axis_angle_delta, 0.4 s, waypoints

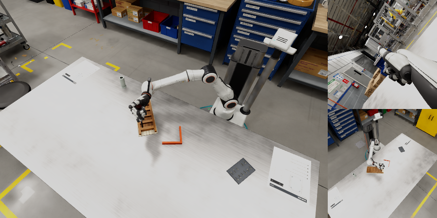R 677 -347 1009, 50 86 7, 86 -50 6, 0, tips 92 136 113, 32 58 95, 7 54 89, -17 52 77, -41 61 92. Base. Camera 1151 50 1847, -54 -32 -78, -51 86 0

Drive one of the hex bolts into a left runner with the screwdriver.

position: 0.0 0.1 -0.6; rotation: -0.93 0.38 0.01 0.4; thumb: -0.1 0.1 0.0; index: -0.1 0.2 -0.4; middle: 0.0 0.3 -0.5; ring: 0.0 0.1 -0.1; little: 0.0 0.1 0.0
base: 0.0 0.0 0.0
